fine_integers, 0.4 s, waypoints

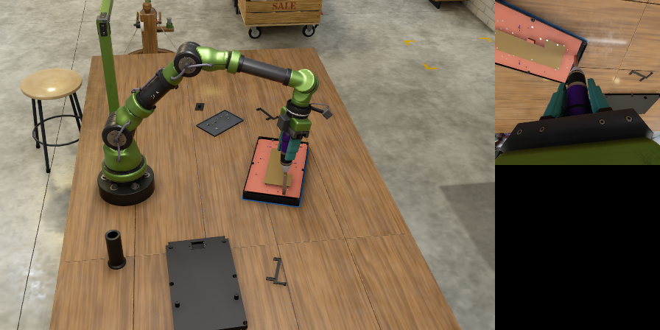R 467 -110 946, -18 -5 -98, 26 -97 1, 39. Camera 143 -1389 1902, 13 78 -61, 99 -14 3
46660,-10959,94586,30711,4031,-2841,3900

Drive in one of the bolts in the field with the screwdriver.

46605,-10737,94483,30697,4035,-2846,62
